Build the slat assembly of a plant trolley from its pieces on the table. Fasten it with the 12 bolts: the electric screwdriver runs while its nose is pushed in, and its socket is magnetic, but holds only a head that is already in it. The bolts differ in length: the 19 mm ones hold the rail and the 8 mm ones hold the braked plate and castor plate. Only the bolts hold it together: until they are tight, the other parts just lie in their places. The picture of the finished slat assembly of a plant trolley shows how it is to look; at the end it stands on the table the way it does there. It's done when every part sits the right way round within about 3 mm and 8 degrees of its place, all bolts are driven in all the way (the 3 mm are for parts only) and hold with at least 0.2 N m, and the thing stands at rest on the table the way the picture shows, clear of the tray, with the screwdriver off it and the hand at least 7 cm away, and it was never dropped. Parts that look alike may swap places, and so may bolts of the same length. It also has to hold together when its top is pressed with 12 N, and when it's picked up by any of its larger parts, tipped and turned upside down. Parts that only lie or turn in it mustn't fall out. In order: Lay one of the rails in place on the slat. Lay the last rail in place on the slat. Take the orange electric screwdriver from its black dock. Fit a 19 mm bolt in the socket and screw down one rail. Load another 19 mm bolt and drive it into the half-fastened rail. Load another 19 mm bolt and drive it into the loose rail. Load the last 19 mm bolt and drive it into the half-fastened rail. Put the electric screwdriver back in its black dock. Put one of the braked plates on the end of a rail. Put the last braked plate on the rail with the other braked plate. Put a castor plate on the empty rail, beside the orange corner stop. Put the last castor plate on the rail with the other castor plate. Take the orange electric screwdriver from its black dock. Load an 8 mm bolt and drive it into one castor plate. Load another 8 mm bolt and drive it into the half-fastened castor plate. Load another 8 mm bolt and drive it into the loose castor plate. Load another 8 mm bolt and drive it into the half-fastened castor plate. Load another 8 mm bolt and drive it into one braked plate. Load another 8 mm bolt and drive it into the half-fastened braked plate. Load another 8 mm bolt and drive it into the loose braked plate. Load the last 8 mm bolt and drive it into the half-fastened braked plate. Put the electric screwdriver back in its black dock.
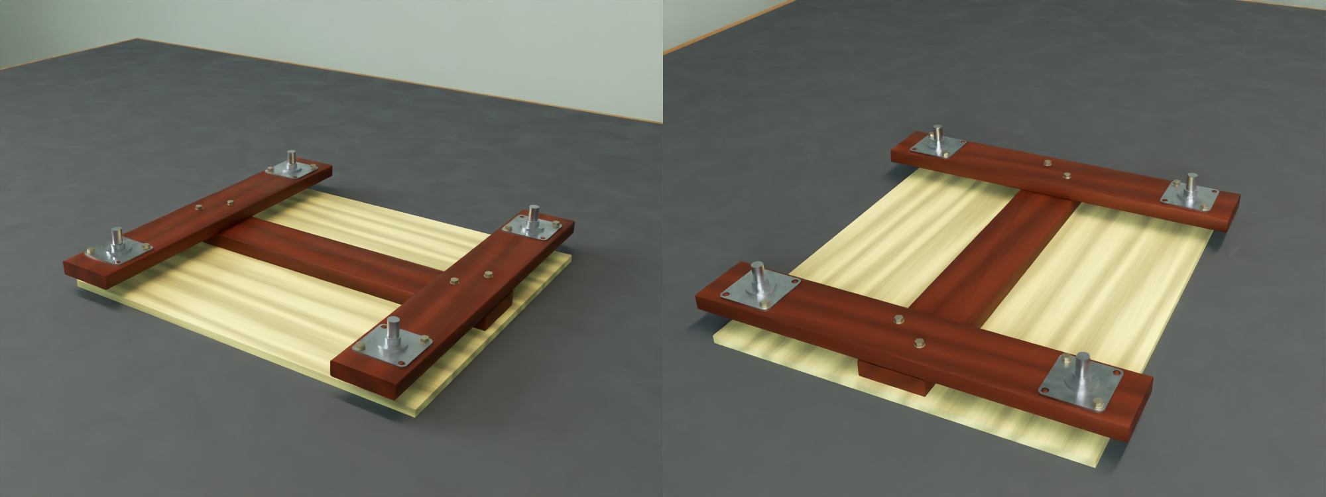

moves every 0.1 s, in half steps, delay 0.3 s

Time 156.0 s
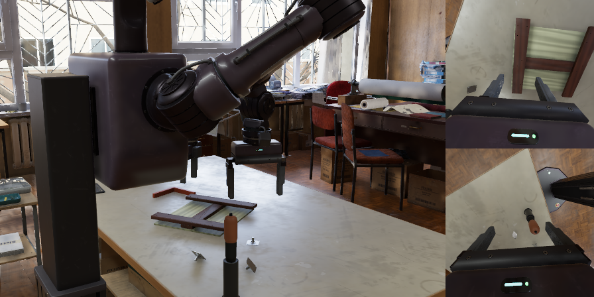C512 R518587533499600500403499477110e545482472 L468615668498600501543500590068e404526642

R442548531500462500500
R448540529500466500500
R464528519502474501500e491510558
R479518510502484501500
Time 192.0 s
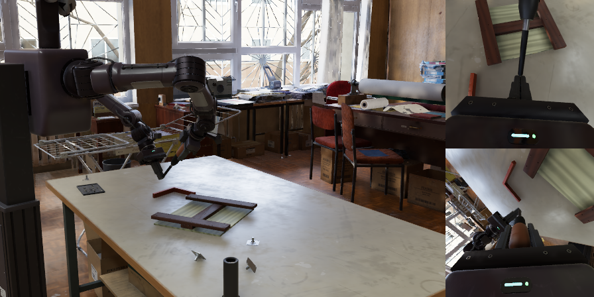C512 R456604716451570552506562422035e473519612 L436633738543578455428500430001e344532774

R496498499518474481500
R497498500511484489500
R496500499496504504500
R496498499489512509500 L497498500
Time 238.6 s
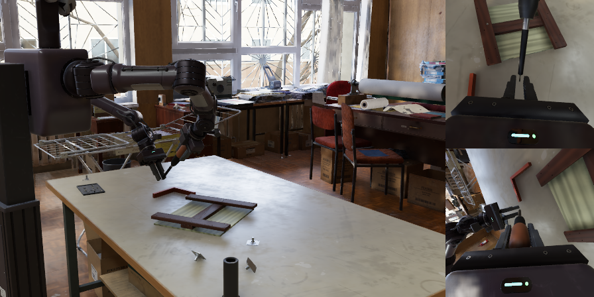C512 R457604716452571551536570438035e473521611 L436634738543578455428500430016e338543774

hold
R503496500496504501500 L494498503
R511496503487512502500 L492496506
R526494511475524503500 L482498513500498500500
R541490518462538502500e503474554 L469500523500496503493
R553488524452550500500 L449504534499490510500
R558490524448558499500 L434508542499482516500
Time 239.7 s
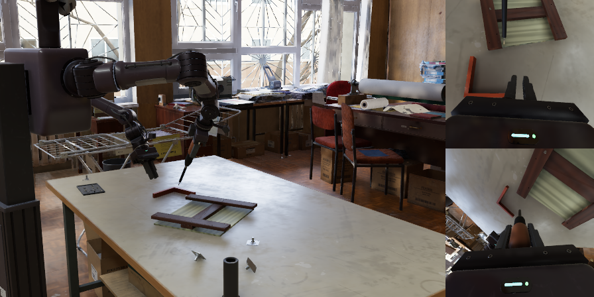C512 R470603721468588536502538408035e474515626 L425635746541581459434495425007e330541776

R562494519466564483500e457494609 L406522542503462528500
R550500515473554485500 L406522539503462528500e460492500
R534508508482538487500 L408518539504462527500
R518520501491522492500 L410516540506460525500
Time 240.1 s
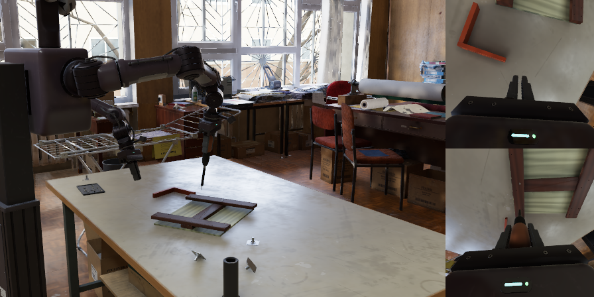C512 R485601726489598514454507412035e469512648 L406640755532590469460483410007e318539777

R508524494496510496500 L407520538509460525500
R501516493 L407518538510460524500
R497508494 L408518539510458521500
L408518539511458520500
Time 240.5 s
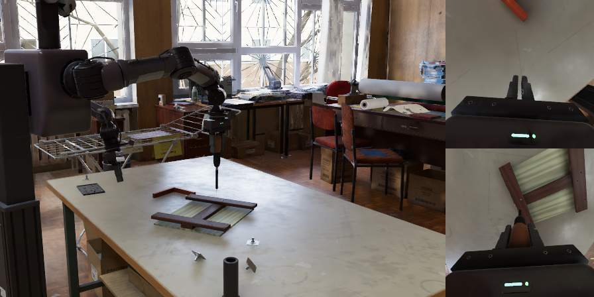C512 R493604729500600500429500429035e462514663 L385644765521596480493481402007e307537776

L417520536513462518500
L428522533510468515500
L446522523509476511500
L466522512507484507500
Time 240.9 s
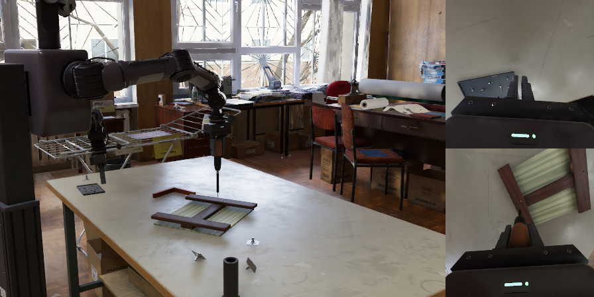C512 R493607729501600500429500430035e462515664 L364649774509599492527490404007e297536774

L484520504503492503500
L494514500501498501500
L499506499
hold
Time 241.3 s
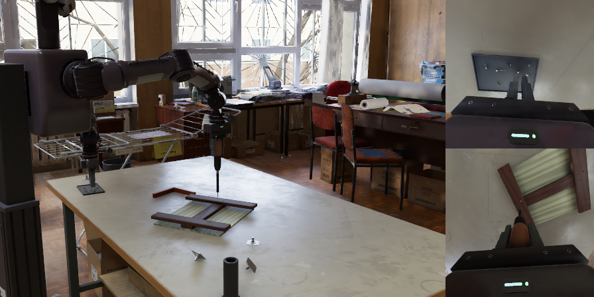C512 R493607729501600500429500430035e462515664 L352654780501600500546500411007e294537773

L500498497
hold
hold
hold
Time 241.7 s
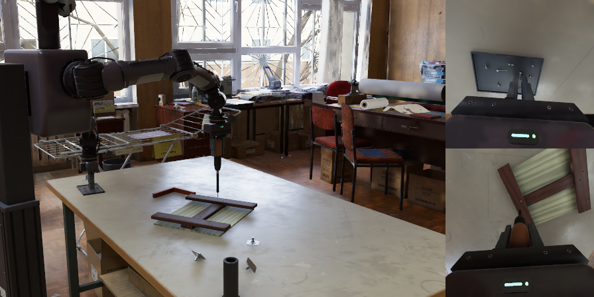C512 R493607729501600500429500430035e462515664 L351657780500600500547500412007e294538773

hold
hold
hold
hold
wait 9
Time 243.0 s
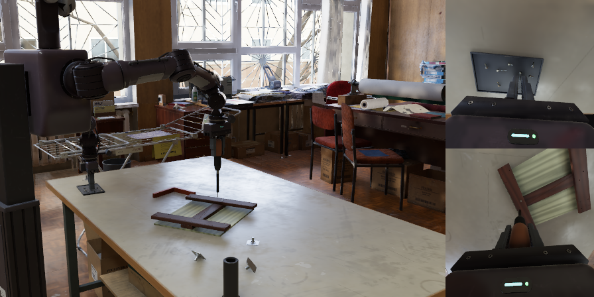C512 R493607729501600500429500430035e462515664 L351656780500600500547500412007e294538773

hold
hold
hold
hold
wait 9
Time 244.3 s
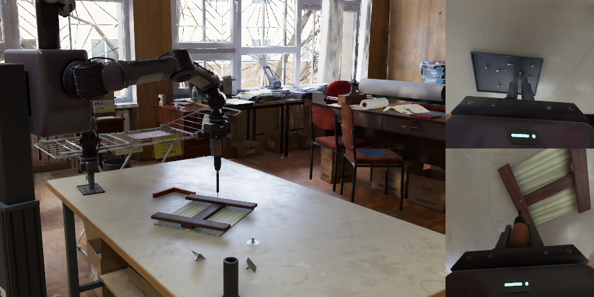C512 R493607729501600500429500430035e462515664 L351656780500600500547500412007e294538773

hold
hold
hold
hold
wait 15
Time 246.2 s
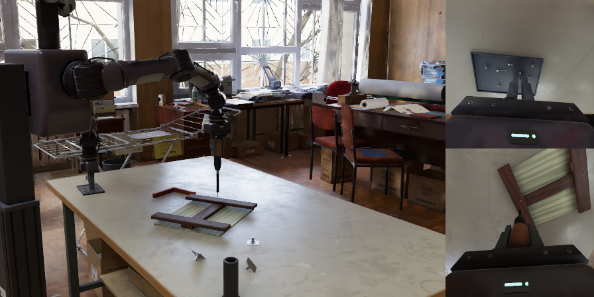C512 R493607729501600500429500430035e462515664 L351656780500600500547500412007e294538773

hold
hold
hold
hold
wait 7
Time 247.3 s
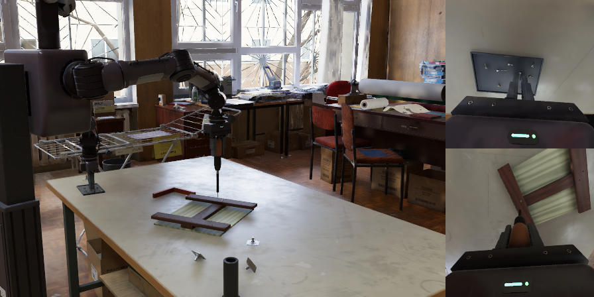C512 R493607729501600500429500430035e462515664 L351656780500600500547500412007e294538773

hold
hold
hold
hold
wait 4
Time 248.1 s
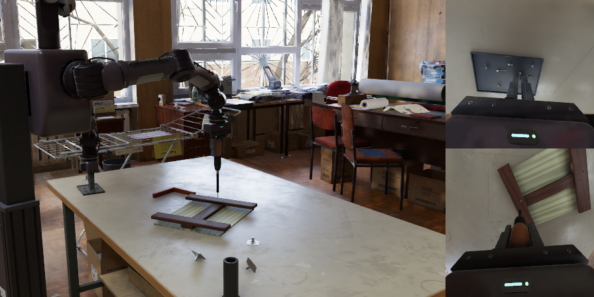C512 R493607729501600500429500430035e462515664 L351656780500600500547500412007e294538773

R500498494 L500502497500498500500
R503500491 L500506497500496500500
R504502490501500499500 L500508497500496500500
R503504491 L503508497
R500504494 L503504497
R499502496 L500500497
R499500496
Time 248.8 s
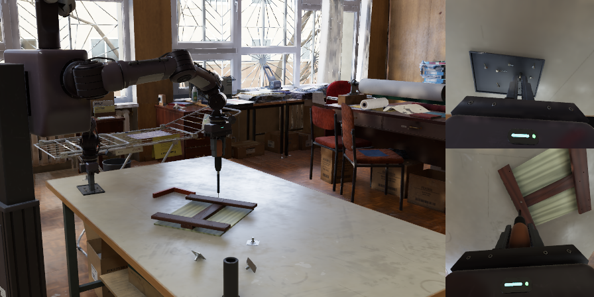C512 R494608728501600500429501430035e462516663 L351658780500600500549500413007e295539773

R500498494
R500498494
R500498497
R499498499
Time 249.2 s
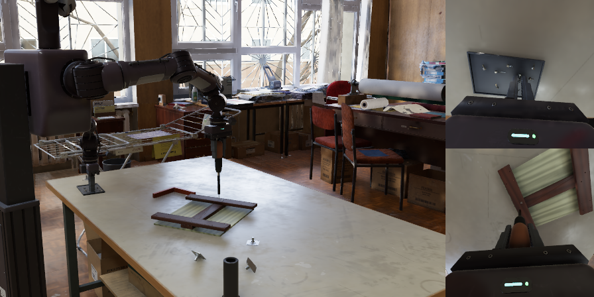C512 R494609728501600500429501430035e462516663 L351659780500600500549500413007e296539773

R496498499
hold
R496500493
hold
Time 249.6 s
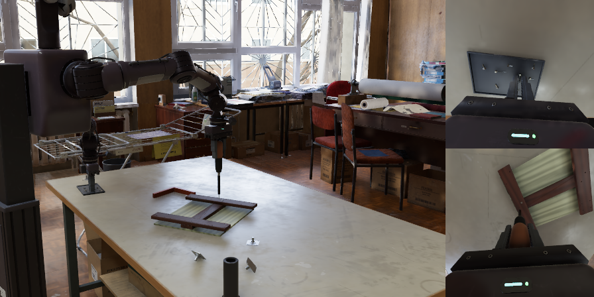C512 R494609728501600500429501430035e462516663 L351659780500600500549500413007e296539773

R501500493
R501500496
R500500500
hold
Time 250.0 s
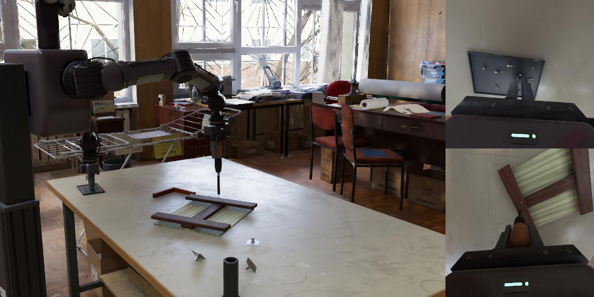C512 R494609728502600500429501430035e463516663 L351659780500600500549500413007e296539773

R496500499
hold
R496502493
R499502493
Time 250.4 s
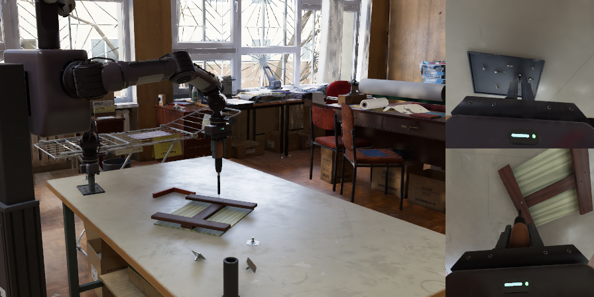C512 R494609728501600500429501430035e462517664 L351659780500600500549500413007e296539773

R501500493
hold
R501502499
R500502500
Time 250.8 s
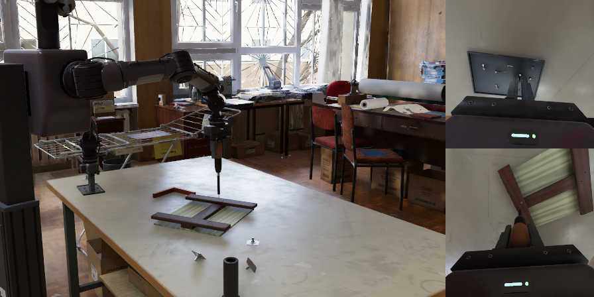C512 R494609728502600500429501430035e462516663 L351659780500600500549500413007e296539773

R496502499
R493502496
R496500493
R499502493
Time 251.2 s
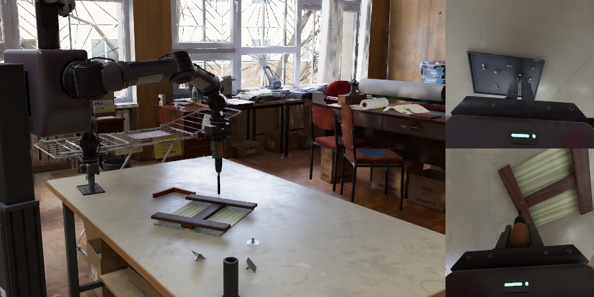C512 R494609728501600500429501430035e462517664 L351659780500600500549500413007e296539773

R500504494
R501504496
hold
hold
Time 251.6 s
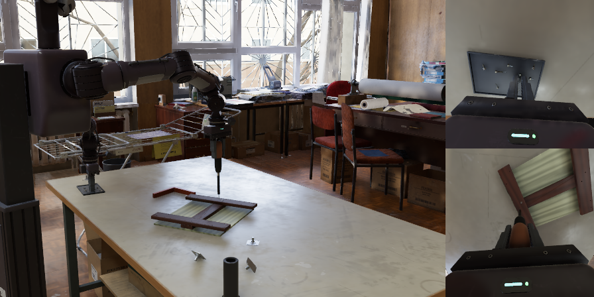C512 R494609728502600500429501430035e463516663 L351659780500600500549500413007e296539773

hold
hold
hold
hold
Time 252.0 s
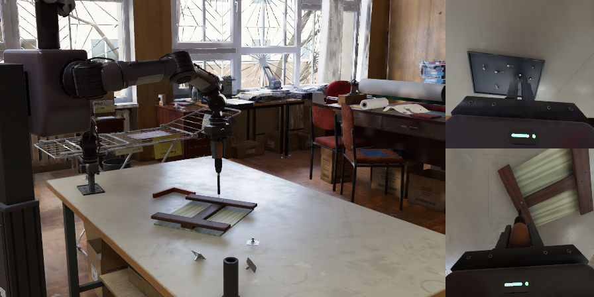C512 R494609728501600500429501430035e462517663 L351659780500600500549500413007e296539773

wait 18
R499502496 L500498497500500500493
R499496496
R499494493
hold
hold
R497498494
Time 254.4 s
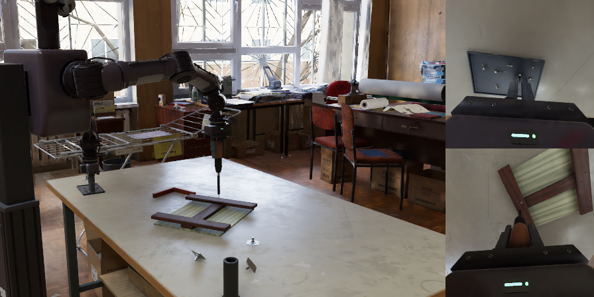C512 R494609728501600500429501430035e462516663 L351659780500600500549500413007e296539773

hold
R499498496
R501498499
hold
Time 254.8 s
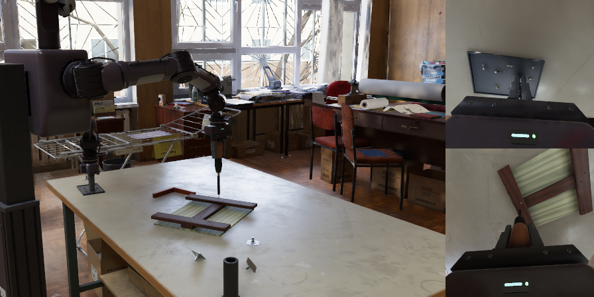C512 R494609728501600500429501430035e463516662 L351659780500600500549500413002e296539773

R497498497
R494498497
R496496496
R499496493
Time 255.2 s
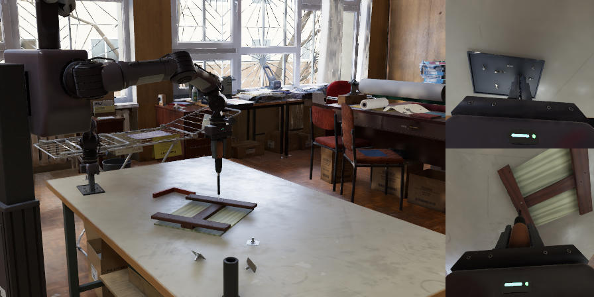C512 R494609728501600500429500430035e462516663 L351659780500600500549500413002e296539773

hold
R501498496
R501498499
R500498500
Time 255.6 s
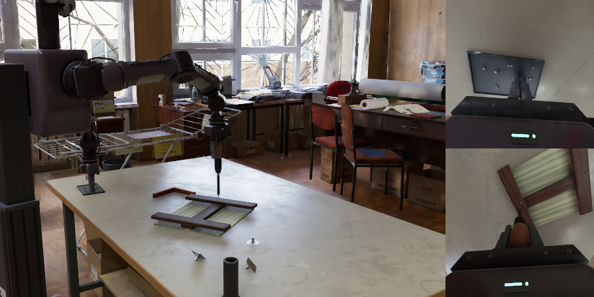C512 R494609728501600500429501430035e463516662 L351659780500600500549500413002e296539773

R497496500
R496496496
R496496493
R498496490
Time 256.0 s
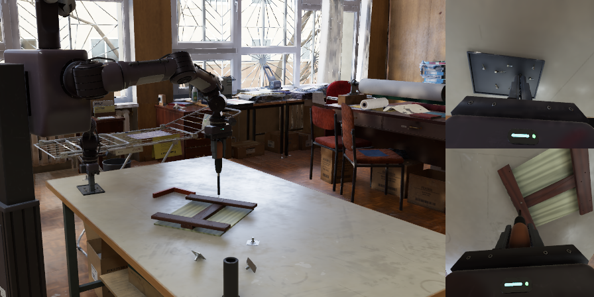C512 R494609728501600500429500430035e462517663 L351659780500600500549500413002e296539773

R500498492
R501498496
R503498497
R500498500
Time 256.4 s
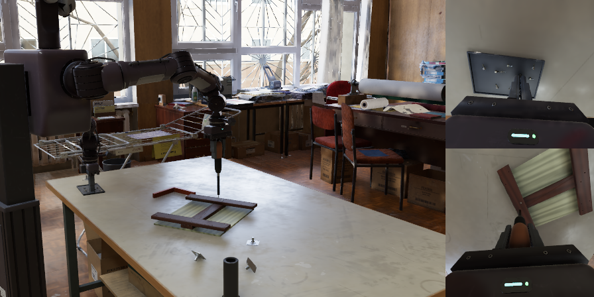C512 R494609728501600500429501430035e463516662 L351659780500600500549500413002e296539773

R497498500
R496496499
R496498496
hold
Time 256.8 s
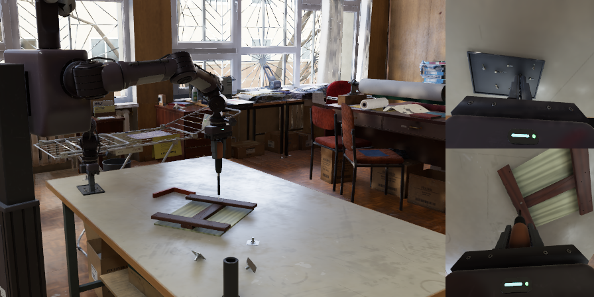C512 R494609728501600500429500430035e462517663 L351659780500600500549500413002e296539773

R500500494
hold
hold
hold
